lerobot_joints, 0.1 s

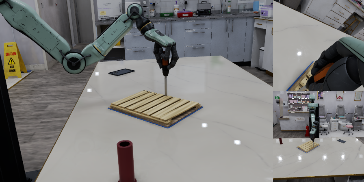R joints -21 35 96 -22 -97 27, 721 177 168, 3 0 -100, 96 -28 3, 18, tips 20 36 148, 31 71 150, 9 76 149, -13 52 68. Torso joints 558. Base. Camera 870 -999 445, -23 92 -32, 97 22 -5
{"j1.pos": -20.6, "j2.pos": 34.8, "j3.pos": 95.8, "j4.pos": -21.7, "j5.pos": -97.4, "j6.pos": 27.4, "grip.pos": 16, "thumb_x.pos": 19.9, "thumb_y.pos": 36.1, "thumb_z.pos": 148.2, "index_x.pos": 30.9, "index_y.pos": 71.4, "index_z.pos": 149.7, "middle_x.pos": 8.7, "middle_y.pos": 76.0, "middle_z.pos": 149.4, "ring_x.pos": -13.4, "ring_y.pos": 52.1, "ring_z.pos": 67.8, "t1.pos": 557.9, "forward.pos": 0.0, "left.pos": 0.0, "turn_left.pos": 0.0}

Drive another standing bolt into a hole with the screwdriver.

{"j1.pos": -20.6, "j2.pos": 34.5, "j3.pos": 95.4, "j4.pos": -21.7, "j5.pos": -97.1, "j6.pos": 27.5, "grip.pos": 3, "thumb_x.pos": 23.8, "thumb_y.pos": 74.1, "thumb_z.pos": 132.2, "index_x.pos": 27.6, "index_y.pos": 53.2, "index_z.pos": 142.0, "middle_x.pos": 6.8, "middle_y.pos": 53.6, "middle_z.pos": 138.2, "ring_x.pos": -13.3, "ring_y.pos": 52.1, "ring_z.pos": 67.8, "t1.pos": 557.6, "forward.pos": 0.0, "left.pos": 0.0, "turn_left.pos": 0.0}
